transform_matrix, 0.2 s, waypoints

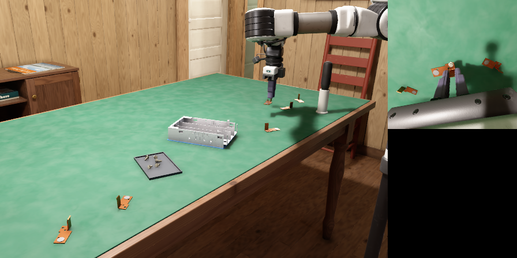R 649 -88 844, 1 0 -100, 21 -98 0, 13. Base. Camera -81 1170 1224, 63 -69 -35, -74 -68 0
matrix: 0.978 0.210 0.006 0.649 0.210 -0.978 -0.001 -0.088 0.006 0.003 -1.000 0.844; gripper: 0.013
base: 0.000 0.000 0.000

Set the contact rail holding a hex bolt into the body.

matrix: 0.929 0.370 0.000 0.647 0.370 -0.929 0.000 -0.049 0.000 0.000 -1.000 0.875; gripper: 0.008
